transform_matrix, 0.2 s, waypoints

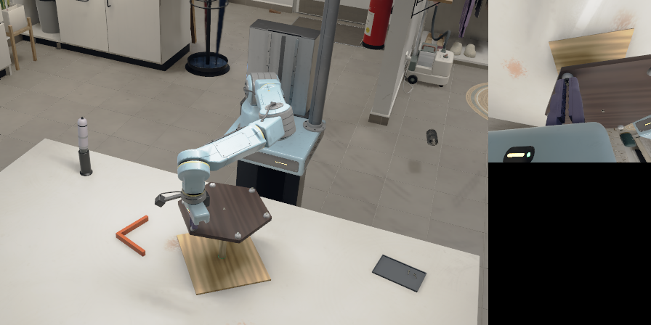R 718 35 220, 0 1 -100, -73 -69 0, 6. Base. Camera 1850 564 1266, -79 -27 -56, -36 93 6
matrix: 0.687 -0.727 0.000 0.718 -0.727 -0.687 0.005 0.035 -0.004 -0.004 -1.000 0.220; gripper: 0.006
base: 0.000 0.000 0.000

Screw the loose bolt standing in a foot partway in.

matrix: 0.679 -0.734 0.000 0.718 -0.734 -0.679 0.005 0.035 -0.004 -0.004 -1.000 0.218; gripper: 0.000
